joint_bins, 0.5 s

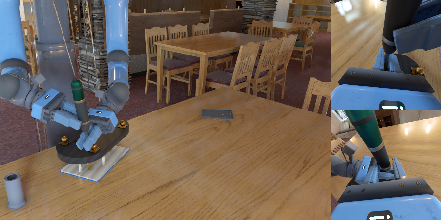R joints 13 -8 110 60 -66 126, 520 -134 212, 65 66 -37, 65 -74 -18, 38. L joints -27 6 84 45 -40 124, 531 -132 135, 47 -76 -45, -86 -50 -5, 14. Torso joints 724. Base. Camera 1291 -403 573, -74 55 -38, 58 81 3

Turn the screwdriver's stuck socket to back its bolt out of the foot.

128 129 127 130 127 126 99 128 128 128 130 129 127 76 128 128 128 128
